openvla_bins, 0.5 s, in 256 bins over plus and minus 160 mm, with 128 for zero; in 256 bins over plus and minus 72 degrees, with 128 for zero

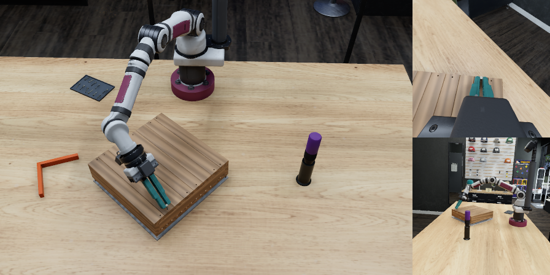R -116 178 1142, 49 82 28, -68 56 -47, 6. Camera 1080, -1 -67 -74

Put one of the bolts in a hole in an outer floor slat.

128 132 132 128 128 128 1
